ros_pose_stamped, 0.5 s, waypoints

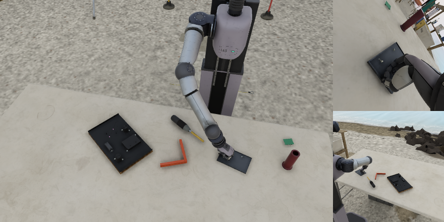R 509 57 0, -2 -10 -99, 17 98 -10, 0, tips 15 32 89, 16 45 90, 5 36 60, -9 34 54. Base. Camera 1225 -71 1125, -64 -14 -76, -21 98 -1
pose: {position: {x: 0.5088, y: 0.0574, z: -0.0001}, orientation: {x: -0.087, y: -0.995, z: 0.051, w: 0.007}}
gripper: {position: 0.0000}
thumb: {thumb_x: 0.0149, thumb_y: 0.0324, thumb_z: 0.0891}
index: {index_x: 0.0159, index_y: 0.0451, index_z: 0.0899}
middle: {middle_x: 0.0055, middle_y: 0.0364, middle_z: 0.0602}
ring: {ring_x: -0.0088, ring_y: 0.0336, ring_z: 0.0539}
base: {forward: 0.0000, left: 0.0000, turn_left: 0.000}

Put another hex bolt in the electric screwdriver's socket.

pose: {position: {x: 0.5090, y: 0.0575, z: -0.0006}, orientation: {x: -0.088, y: -0.995, z: 0.051, w: 0.007}}
gripper: {position: 0.0004}
thumb: {thumb_x: 0.0158, thumb_y: 0.0370, thumb_z: 0.0875}
index: {index_x: 0.0167, index_y: 0.0408, index_z: 0.0886}
middle: {middle_x: 0.0055, middle_y: 0.0365, middle_z: 0.0564}
ring: {ring_x: -0.0088, ring_y: 0.0340, ring_z: 0.0508}
